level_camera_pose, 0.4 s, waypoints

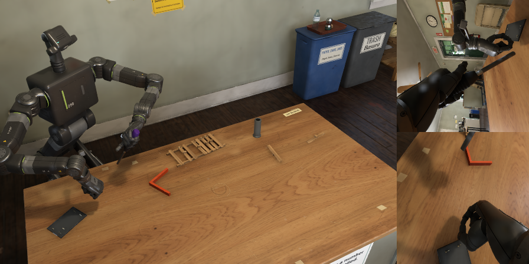R -544 1162 1119, -45 89 6, 88 43 17, 0, tips 18 40 106, 20 51 108, 7 45 63, -10 43 56, -22 42 51. L -327 978 1194, 33 55 -76, 73 36 58, 0, tips 64 -96 79, 21 -30 75, 5 -27 64, -11 -25 60, -29 -45 74. Base. Camera 2001, -3 59 80, 100 5 0
R364790530455589506588543517000t500500500i500500500m500500500r500500500l500500500 L418744548533555424573536558000t500500500i500500500m500500500r500500500l500500500 B500500500

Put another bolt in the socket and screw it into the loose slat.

R369788536472596499580524555000t502515491i503484487 L418744549533556424573536558000t500500501i500500497m500498498r500499497
